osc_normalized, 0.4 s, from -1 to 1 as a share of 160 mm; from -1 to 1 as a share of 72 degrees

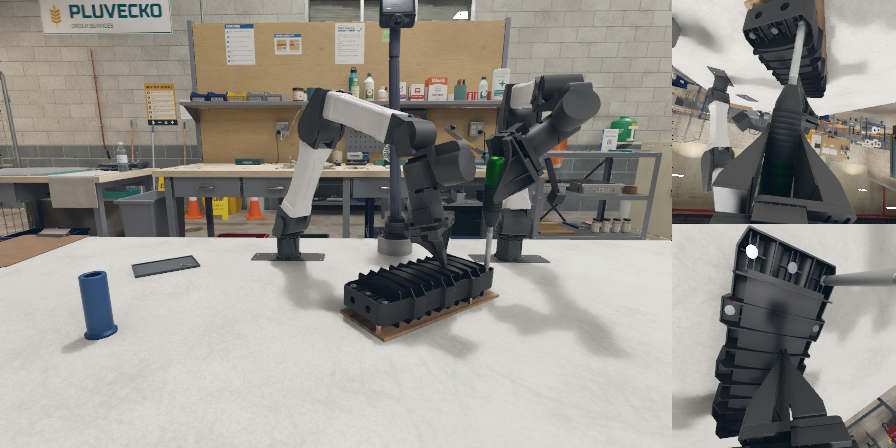R 333 48 86, 14 21 -97, 42 87 25, 2. L 306 146 206, 9 -81 -57, 99 11 0, 35. Camera 1019 -143 312, -97 -3 -22, -3 100 0

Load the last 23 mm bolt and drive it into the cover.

[0.000, 0.000, 0.000, 0.000, 0.000, 0.000, 0.93, -0.043, 0.001, 0.097, -0.014, -0.046, -0.002, 0.34]
